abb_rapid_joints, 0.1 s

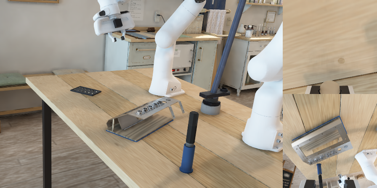R joints -44 -34 41 140 44 86 -108, 432 -258 349, -15 43 -89, -98 4 19, 34. L joints -86 18 24 152 14 11 -95, 274 721 51, 17 -6 -98, 31 95 0, 22. Camera 1229 1119 595, -54 -78 -31, -83 55 8
T_ROB_R: MoveAbsJ [-44.3,-34.2,40.9,140.4,44.5,86.3,-107.8], vmax, fine, tool0;
T_ROB_R: g_MoveTo 34.3;
T_ROB_L: MoveAbsJ [-86.3,17.9,24.5,151.7,14.2,10.8,-95.2], vmax, fine, tool0;
T_ROB_L: g_MoveTo 22.3;

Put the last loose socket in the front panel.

T_ROB_R: MoveAbsJ [-42.9,-33.2,41.1,140.6,45.7,85.3,-110.3], vmax, fine, tool0;
T_ROB_L: MoveAbsJ [-87.8,7.8,29.5,154.3,18.2,19.4,-96.5], vmax, fine, tool0;
T_ROB_L: g_MoveTo 0.0;
